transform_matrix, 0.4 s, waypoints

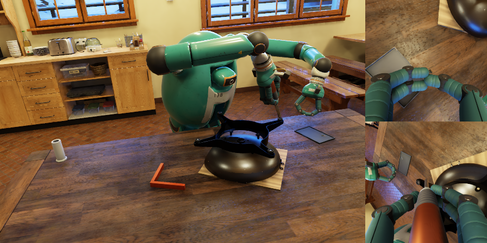R 498 -118 282, 0 49 -87, 15 -86 -49, 18, tips 0 -19 146, 12 16 146, -12 18 146. L 471 181 104, -1 -44 -90, -85 -47 24, 0, tips 0 6 128, 12 -4 130, -12 -5 129. Base. Camera 1001 -917 614, -73 55 -41, 63 77 -8
right matrix: 0.988 0.153 0.000 0.498 0.133 -0.859 0.494 -0.118 0.076 -0.488 -0.870 0.282; gripper: 0.018; thumb: 0.000 -0.019 0.146; index: 0.012 0.016 0.146; middle: -0.012 0.018 0.146
left matrix: 0.532 -0.846 -0.008 0.471 -0.761 -0.474 -0.443 0.181 0.371 0.242 -0.896 0.104; gripper: 0.000; thumb: 0.000 0.006 0.128; index: 0.012 -0.004 0.130; middle: -0.012 -0.005 0.129
base: 0.000 0.000 0.000

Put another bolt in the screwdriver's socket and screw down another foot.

right matrix: 0.977 0.212 -0.004 0.460 0.159 -0.721 0.675 -0.061 0.140 -0.660 -0.738 0.269; gripper: 0.003; thumb: 0.000 -0.001 0.138; index: 0.012 0.003 0.141; middle: -0.012 0.001 0.139
left matrix: 0.678 -0.735 -0.008 0.452 -0.581 -0.529 -0.619 0.145 0.451 0.424 -0.785 0.131; gripper: 0.001; thumb: 0.000 0.005 0.127; index: 0.012 -0.004 0.129; middle: -0.012 -0.003 0.128
